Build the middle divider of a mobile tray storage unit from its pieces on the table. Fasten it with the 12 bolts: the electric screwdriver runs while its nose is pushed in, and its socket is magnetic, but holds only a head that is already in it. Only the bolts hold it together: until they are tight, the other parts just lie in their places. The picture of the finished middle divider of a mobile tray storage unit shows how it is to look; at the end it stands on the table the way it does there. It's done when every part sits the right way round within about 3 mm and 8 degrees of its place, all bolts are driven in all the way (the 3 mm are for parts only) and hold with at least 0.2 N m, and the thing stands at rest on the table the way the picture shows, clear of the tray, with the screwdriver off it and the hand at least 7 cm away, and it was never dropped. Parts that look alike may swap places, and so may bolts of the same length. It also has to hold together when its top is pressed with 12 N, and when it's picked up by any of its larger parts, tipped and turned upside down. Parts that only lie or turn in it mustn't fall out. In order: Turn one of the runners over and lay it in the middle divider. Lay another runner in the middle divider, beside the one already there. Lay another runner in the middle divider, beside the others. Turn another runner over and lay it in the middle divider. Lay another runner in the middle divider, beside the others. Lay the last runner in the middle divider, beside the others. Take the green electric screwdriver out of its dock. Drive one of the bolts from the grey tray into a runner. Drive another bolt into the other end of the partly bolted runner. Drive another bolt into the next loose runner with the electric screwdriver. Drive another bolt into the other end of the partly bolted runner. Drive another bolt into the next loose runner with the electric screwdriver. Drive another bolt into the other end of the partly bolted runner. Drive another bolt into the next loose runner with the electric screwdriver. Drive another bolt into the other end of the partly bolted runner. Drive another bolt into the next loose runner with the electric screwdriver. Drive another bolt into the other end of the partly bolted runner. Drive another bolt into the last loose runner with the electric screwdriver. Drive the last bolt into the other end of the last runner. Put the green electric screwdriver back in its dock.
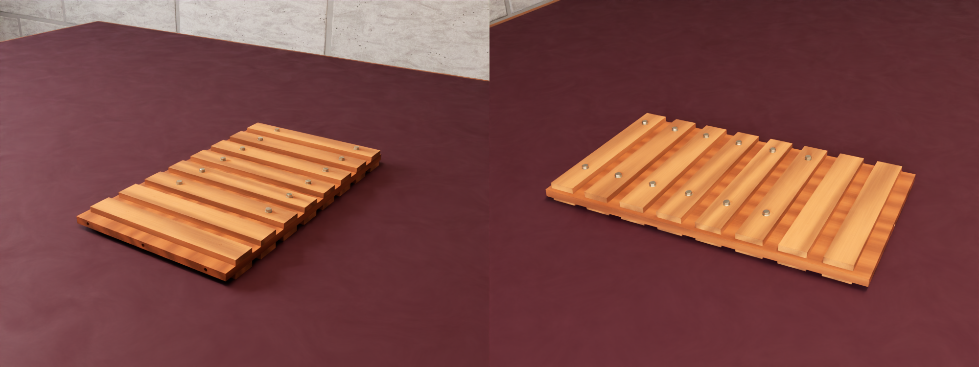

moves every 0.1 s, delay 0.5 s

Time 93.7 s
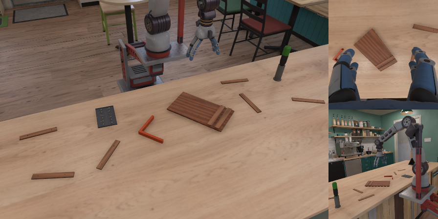C541 R550662538500600500593500538126t518426647i518574647m482574647r482426647e505560611

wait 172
B500504500
B500512500
B500524500
B500535500
B500545500
B500553501
B500560501
B500564501
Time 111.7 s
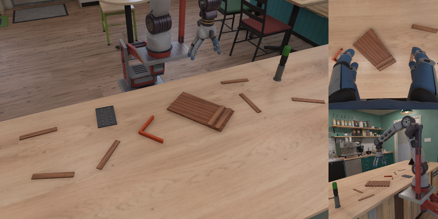C541 R553662539500600500593500538126t518426647i518574647m482574647r482426647e507560612

B500567500
B500568500
B500567500
B500564500
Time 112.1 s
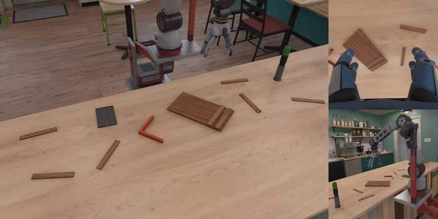C541 R571662547500600500592500538126t518426647i518574647m482574647r482426647e523560618

B500559500
B500552501
B500544501
B500534500
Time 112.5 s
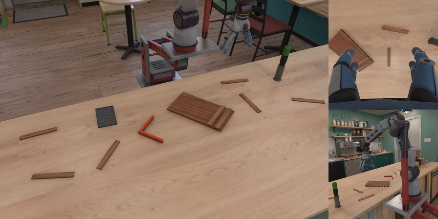C541 R598662558500600500592500538126t518426647i518574647m482574647r482426647e549560629

B501523500
B501512500
hold
hold
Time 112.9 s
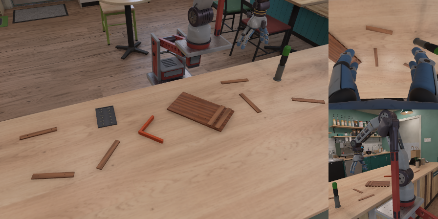C541 R621662567500600500592500538126t518426647i518574647m482574647r482426647e573560639

hold
hold
hold
hold
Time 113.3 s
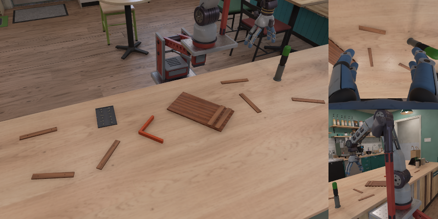C541 R629662570500600500592500538126t518426647i518574647m482574647r482426647e583560643

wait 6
R502501499500501500500t500503500i500498500m500498500r500502500
R507504496500503500500t500506500i500494500m500494500r500506500
R513508493500506499500t500509500i500491500m500491500r500509500
R519511490500509498500t500510500i500490500m500490500r500510500
R525514487500514498500t500509500i500489500m500489500r500511500
R531519484500520497500t500507500i500489500m500489500r500511500
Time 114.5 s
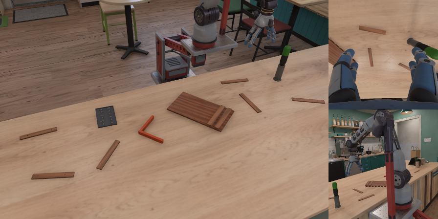C541 R629662570500600500592500538126t518426647i518574647m482574647r482426647e583560643

R535522481500525496500t500505500i500489500m500489500r500511500
R537523479500528495500t500505500i500489500m500489500r500511500
R537523480501531495500t500506499i500489499m500489499r500511499
R536521481502532494500t500507500i500489495m500489495r500511495
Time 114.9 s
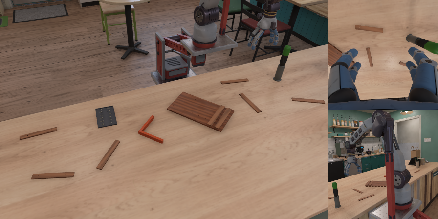C541 R634665568502600500595499530113t518436647i518564647m482564647r482436647e587561639

R534520482502532494500t500508500i500489491m500489491r500511491
R533520483503531494500t500509498i500495494m500495494r500505494
R533520483503531494500t500509495i500496493m500496493r500504493
R533520482504532494500t500509492
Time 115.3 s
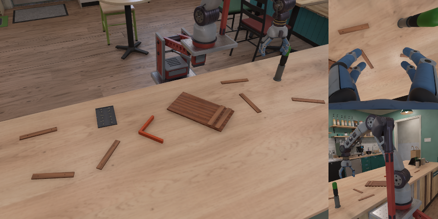C541 R648673560506600499600494496091t518444647i518551647m482551647r482449647e596567628

R533520482504532494500
R533521483505531494500t500504494
R534521483505531494500t500503500i500495499m500495499r500505499
R536523481506531494500t500507501i500488497m500488497r500512497
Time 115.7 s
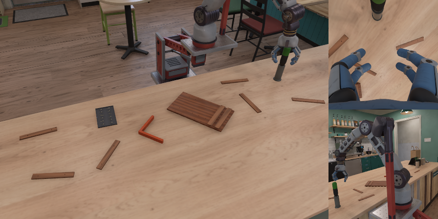C541 R663682552513599499587488451068t518454646i518538640m482538640r482462640e605574618

R536524480506530494500t500511499i500483495m500483495r500517495
R535524481506528494500t500499497i500504500m500504500r500496500
R533522483506524495500t500495497
R529520485505518496500i500512503m500512503r500488503
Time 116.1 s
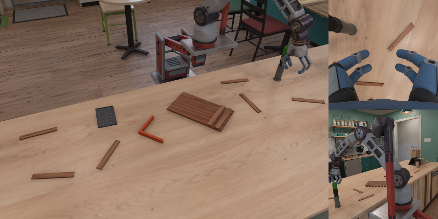C541 R678691544520598498554487417057t518463638i518536636m482536636r482464636e613583610

R522517488503513496500
R515512492502509497500
R510509494501506498500t500501499
R506507496500503499500t500500499
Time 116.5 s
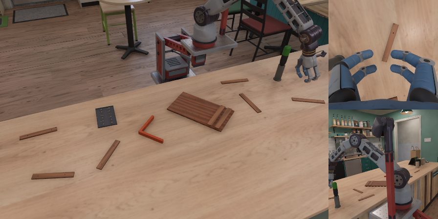C541 R693700536527596496513493401036t518471637i518524632m482524632r482476632e623596602

R504505497500502500500
R502502499t500499500
hold
R500500500500500499500
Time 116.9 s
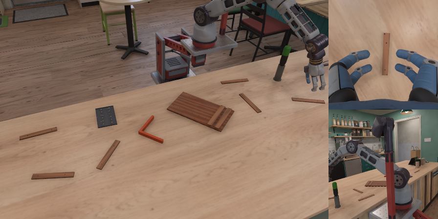C541 R703708531530595496491499400055t518464636i518535635m482535635r482465635e628606597

hold
hold
hold
hold
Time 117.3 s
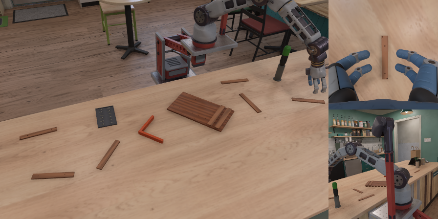C541 R705710529531595496487500401055t518465635i518535635m482535635r482465635e630609596

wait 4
R497502500500500498500t500504495i500497495m500497495r500503495
R493504501499500494500t500505496i500493495m500493495r500507495
R488507501498500489500i500495496m500495496r500505496
R486509502498500484500t500502499i500496499m500496499r500504499
R485511501498501481500i500495500m500495500r500505500
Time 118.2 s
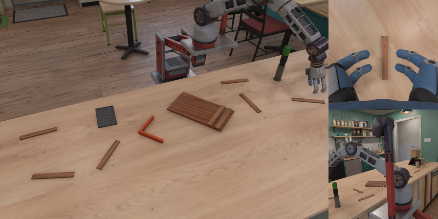C541 R705710529531595496487500401055t518464635i518535635m482535635r482465635e630609596

R486510501497501481500t500501500
R487510500497500482500t500502500
R488510501497500481500t500504500
R488512500497500479500t500502499i500498499m500498499r500502499
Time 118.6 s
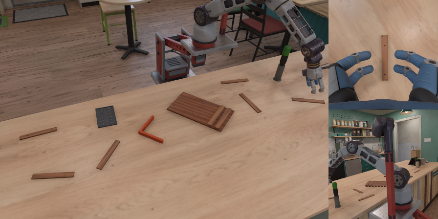C541 R703711530539592494487499401045t518469631i518530631m482530631r482470631e626606596

R487513500497501479500t500504499i500494498m500494498r500506498
R488514499497501481500t500506498i500491496m500491496r500509496
R489514499497500484500t500502501i500502501m500502501r500498501
R492513499498500490500
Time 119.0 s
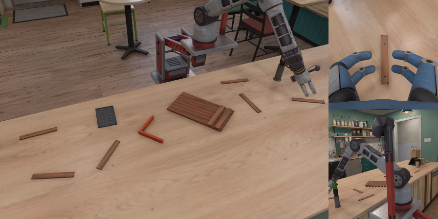C541 R697715530562578491486499401040t518470631i518526631m482526631r482474631e619603593

R496510500
R499507500
R499505500t500499500i500501500m500501500r500499500
hold
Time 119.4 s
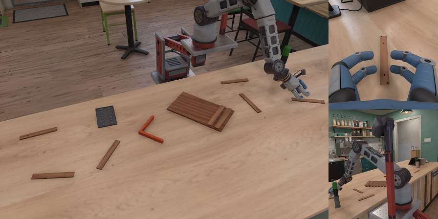C541 R692720530581557488485500401030t518475629i518521629m482521629r482479629e614608586

hold
hold
hold
hold
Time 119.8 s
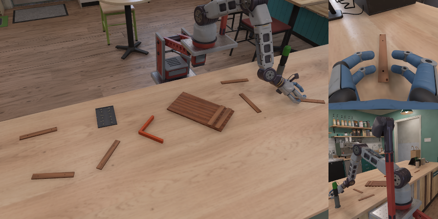C541 R690724530586550487485499401034t518475631i518525631m482525631r482475631e613613582

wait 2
R500501500
R500502500
R500502500
R500502500
R500502500
R500502500
R500502500
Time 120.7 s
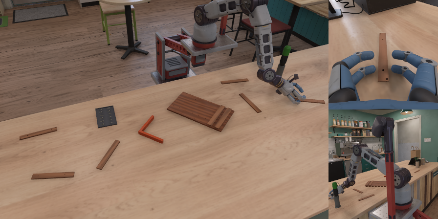C541 R690725530586550487485499401035t518474631i518526631m482526631r482474631e613614582

R500503500
R500500500
hold
hold
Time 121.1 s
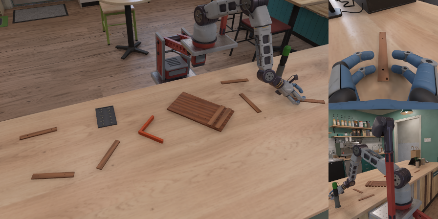C541 R690726530586550487485499401035t518474631i518526631m482526631r482474631e614614582

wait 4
Rt500502500i500499500m500499500r500501500
Rt500505500i500495500m500496500r500505500
Rt500508500i500492500m500492500r500508500
Rt500510500i500489500m500489500r500510500
Rt500499499i500498499m500498499r500502499
Rt500503497i500492495m500492495r500508495
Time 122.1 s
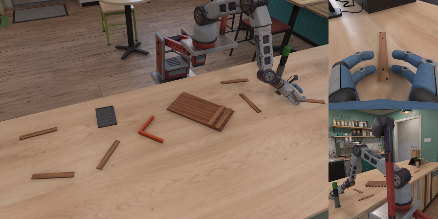C541 R690726530586550487485499401035t518474631i518526631m482525631r482474631e614614582

Rt500507494i500486490m500484490r500516490
Rt500514492i500479486m500478486r500523486
Rt500510494i500485491r500522487
Rt500505498i500493498
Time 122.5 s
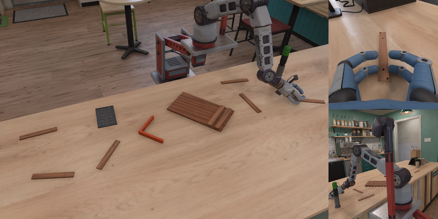C541 R690726530586550487485499401017t518484631i518517631m482518631r482481631e614614582

Rt500503499
Ri500495498m500479487r500521487
Rt500502499i500496498m500481489r500519489
Rt500501499i500498499m500483490r500517490
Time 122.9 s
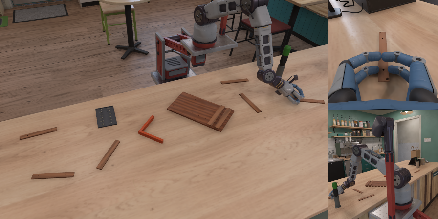C541 R690726530586550487485499401000t518491624i518504621m482518629r482482629e614614582

Rt500500499i500499500m500484492r500516492
Rt500499500i500501500m500485492r500515492
Ri500501501m500486493r500514493
Ri500502501
hold
hold
hold
Ri500499500
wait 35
R500496500500500501500
R501489500501500503500
R501482500501500505500
R501479500501500507500
R500476500502500511500
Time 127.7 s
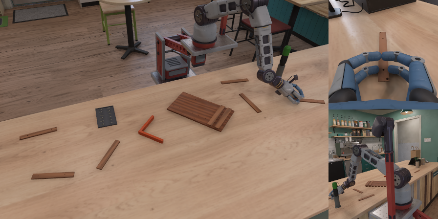C541 R690726530586550487485499401000t518489626i518504624m482518629r482482629e614614582

R499474500503499514500
R496472500503499516500
R494472500502500518500
R492472499502500519500
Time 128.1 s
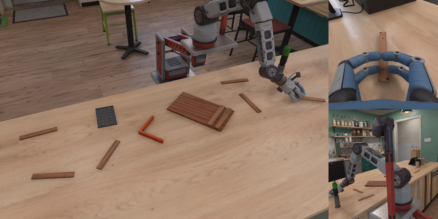C541 R690721530583554487485499401000t518489626i518504624m482518629r482483629e613610584

R491474499503500519500
R488476500503500519500i500501500
R487478500503500519500
R486480500503500520500m500487493r500513493
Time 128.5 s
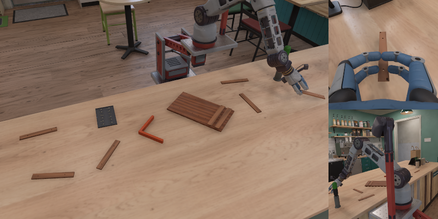C541 R689711530570570490486500401000t518489626i518504624m482517629r482483629e612600591

R485483500503500520500
R484484500503501520500
R483486500504501520500
R483488500504500520500
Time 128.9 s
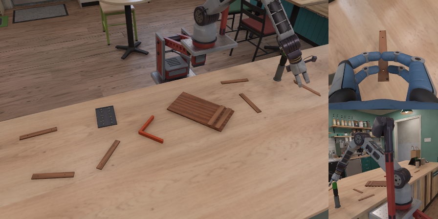C541 R684700530549587493486500401000t518489626i518505624m482517629r482483629e612592599

R483490500503500519500
R483493501503500519500
R483494501504500520500
R483496501504500520500
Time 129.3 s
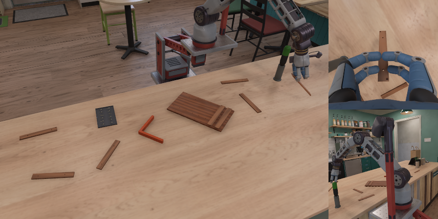C541 R677693530523597496485499401000t518489626i518505624m482517629r482483629e613590602

R483498501503500520500
R484501501503499519500
R485503501504500519500
R485505501504500520500
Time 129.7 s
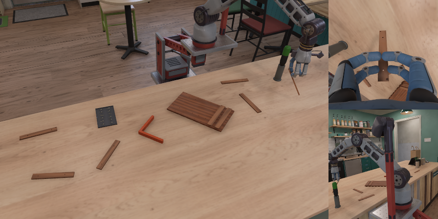C541 R669689530496600500485499401000t518489626i518505624m482517629r482483629e617593601

R486507501503500520500
R487510501503500519500
R488512501503500519500
R491515500503500518500
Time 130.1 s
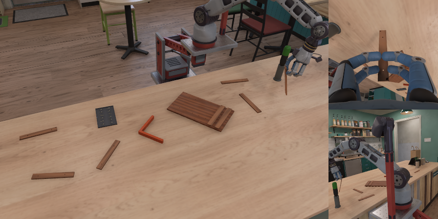C541 R661688530469595504486500401000t518489626i518505624m482517629r482483629e623600598

R494516500502500516500
R497517500502500513500
R499517501502500510500
R499516500501500508500
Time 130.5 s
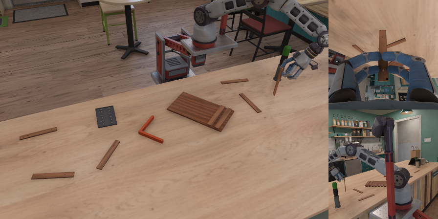C541 R655691530444582509485500401000t518489626i518505624m482517629r482483629e630611595

R499514500501500505500
R500509500500499503500
hold
R500500501500500500500
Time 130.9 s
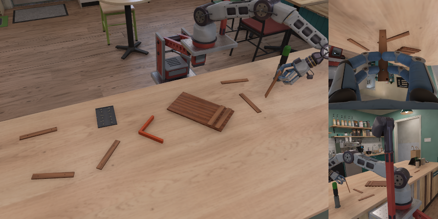C541 R652697531428568511485500401000t518489626i518505624m482517629r482483629e636625591

hold
R500500500
Rt500499501i500501501m500488494r500512494
R502501499500500499500t500495502i500506503m500495497r500506497
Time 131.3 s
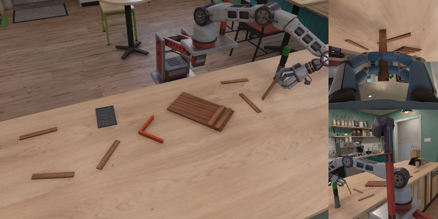C541 R652702531423563511486500401000t518489626i518505624m482517629r482483629e638634590

R505503499500500497500t500494503i500507504m500496498r500505498
R509505499499500494500t500496502i500506503m500495498
R512507498498500492500i500503501m500495498
R515510497498500489500
R517514497498500487500
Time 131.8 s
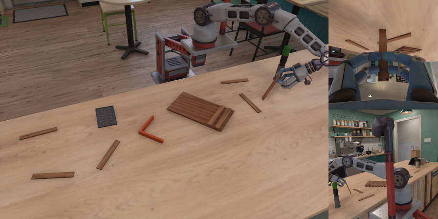C541 R652702531423563511485500401001t518489626i518506625m482517629r482483629e638634590

R519517497498500484500
R521519496498500482500
R520520496497500481500
R520520497497500481500t500505499i500495499m500493499r500507498
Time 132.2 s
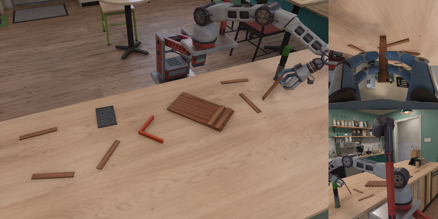C541 R656704530430570510485500401012t518484629i518512628m482517629r482483629e639633590

R519518498497500481500
R518520497497500481500i500495499
R516520497497500481500t500503500i500496500m500496500r500504500
R515522498497500482500t500503500i500497500
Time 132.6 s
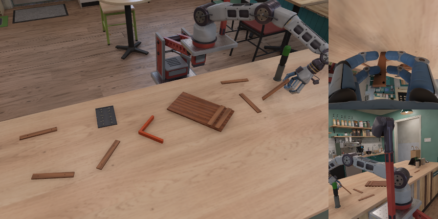C541 R665712529447584508486501401012t518484629i518512628m482513627r482487628e638631590

R512520498497500484500t500503500i500497500m500497499r500503500
R510518498498500486500t500504500i500497500m500496499r500504500
R507515499498500488500i500496500m500496499
R505513499499500491500t500503500i500496499m500495499r500505499
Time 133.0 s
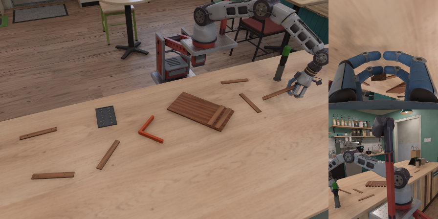C541 R674720527471596504486500401003t518489628i518507627m482508627r482492626e635625591

R507508499499500494500t500503499i500495498m500494498r500505498
R511505498t500504499r500506498
R516500498i500495498m500494497
R521500497500500499500t500504498m500494497
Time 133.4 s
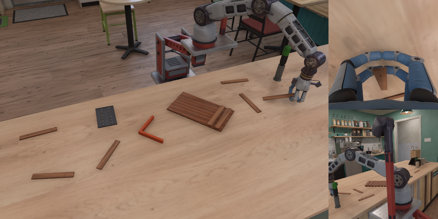C541 R679729526493600501486500401000t518492628i518505627m482506628r482494628e632621590

R521500497t500504498m500493497r500506497
R517500498
R510500499i500494498r500507497
Ri500494497
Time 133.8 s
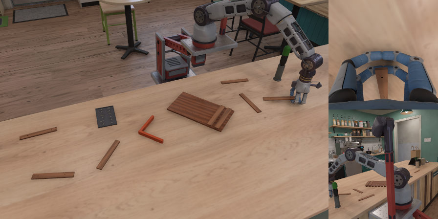C541 R683732526500600500486500401000t518493629i518505628m482506629r482494629e631621590

Rt500505498m500493496
R500500500i500494497r500507496
hold
Rt500506497i500492496m500491495r500509495
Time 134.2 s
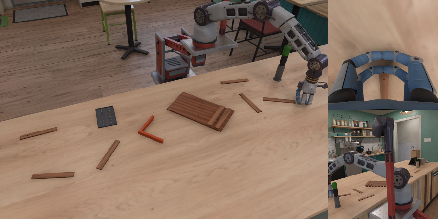C541 R691731525500600500486500401000t518493629i518505629m482506630r482494629e635627589

R500495500t500510493i500485490m500484490r500515490
R500489500500500499500t500515488i500478483m500478483r500522483
R496482500500500497500m500477483r500522483
R491477501499500496500m500478483
R482473502499500494500t500508494i500486490m500485490r500514490
R474473504499500491500t500490502i500507501m500506501r500494501
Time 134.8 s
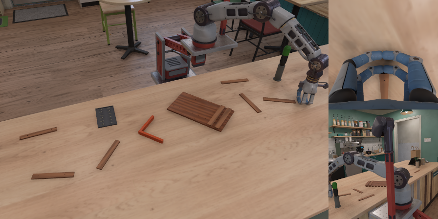C541 R692731525501600500486500401000t518494630i518505629m482506630r482494630e635628590

R465474505499500489500t500478506i500527506m500526506r500474506
R461476507498500489500t500473506i500529507m500529506r500471506
R461481506498500490500t500479504i500525505m500525504r500475505
R464486505499500491500
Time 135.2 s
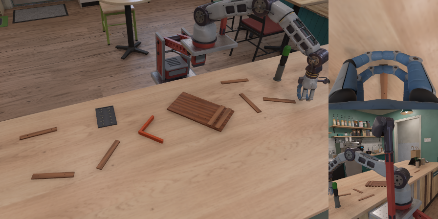C541 R689723525505600499486500401000t518494629i518504629m482505629r482495629e632621591

R470491504500500493500m500505500r500495500
R476494503500500495500
R483498502
R488500502500500499500i500501500
